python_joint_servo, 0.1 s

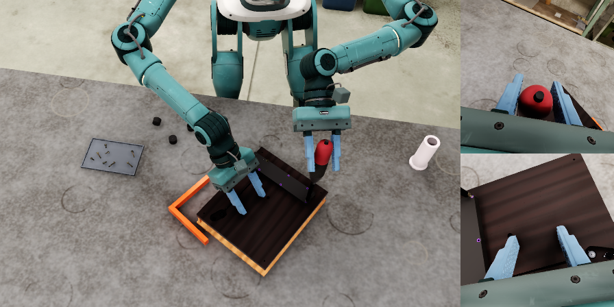R joints 76 35 -85 74 -100 45 0, 651 -136 826, 48 39 -78, 63 -78 0, 56. L joints 87 12 -80 78 -149 71 71, 677 4 1007, 86 -4 -51, -2 -100 4, 40. Torso joints 310. Base. Camera 1154 -239 1830, -54 6 -84, 10 100 0
right.servo_j([1.325, 0.610, -1.482, 1.287, -1.749, 0.790, -0.004])
right.gripper.move(0.056)
left.servo_j([1.515, 0.204, -1.403, 1.357, -2.605, 1.237, 1.233])
left.gripper.move(0.040)
torso.move(0.310)
base.move(0.000, 0.000, 0.000)

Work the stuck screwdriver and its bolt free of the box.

right.servo_j([1.308, 0.592, -1.495, 1.254, -1.746, 0.794, -0.019])
left.servo_j([1.516, 0.194, -1.402, 1.338, -2.594, 1.234, 1.222])
left.gripper.move(0.010)
torso.move(0.309)
